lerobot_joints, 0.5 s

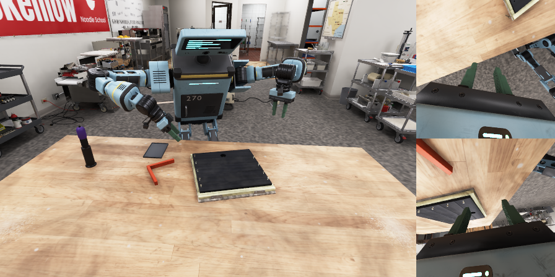R joints -41 117 62 121 -61 47 131, 438 -180 114, 0 62 -79, -100 0 0, 70. L joints 149 63 -106 112 -76 94 -4, 464 333 203, 0 0 -100, -78 -63 0, 38. Torso joints 341. Base. Camera 1382 -216 594, -87 18 -47, 19 98 1
{"right_j1.pos": -40.6, "right_j2.pos": 116.7, "right_j3.pos": 62.2, "right_j4.pos": 120.9, "right_j5.pos": -60.6, "right_j6.pos": 46.7, "right_j7.pos": 131.4, "right_grip.pos": 63, "left_j1.pos": 148.6, "left_j2.pos": 63.5, "left_j3.pos": -105.9, "left_j4.pos": 111.9, "left_j5.pos": -75.9, "left_j6.pos": 93.8, "left_j7.pos": -3.5, "left_grip.pos": 35, "t1.pos": 341.4, "forward.pos": 0.0, "left.pos": 0.0, "turn_left.pos": 0.0}

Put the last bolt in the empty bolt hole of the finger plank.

{"right_j1.pos": -41.5, "right_j2.pos": 116.9, "right_j3.pos": 61.8, "right_j4.pos": 120.7, "right_j5.pos": -60.9, "right_j6.pos": 46.1, "right_j7.pos": 131.0, "right_grip.pos": 63, "left_j1.pos": 135.1, "left_j2.pos": 53.9, "left_j3.pos": -108.5, "left_j4.pos": 108.6, "left_j5.pos": -84.5, "left_j6.pos": 80.6, "left_j7.pos": -26.8, "left_grip.pos": 35, "t1.pos": 346.9, "forward.pos": -0.1, "left.pos": 0.3, "turn_left.pos": 0.0}
